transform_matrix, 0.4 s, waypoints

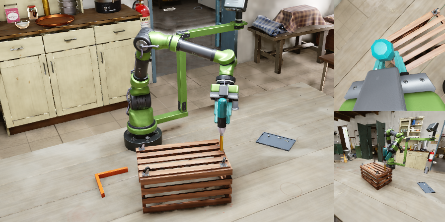R 425 143 277, 47 -37 -80, -62 -79 0, 29. Camera 1514 -548 981, -81 36 -46, 42 90 -4
matrix: 0.628 -0.619 0.472 0.425 -0.493 -0.786 -0.373 0.143 0.602 0.001 -0.799 0.277; gripper: 0.029

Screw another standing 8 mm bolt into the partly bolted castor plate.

matrix: 0.628 -0.619 0.472 0.425 -0.494 -0.785 -0.373 0.142 0.602 0.001 -0.799 0.271; gripper: 0.000
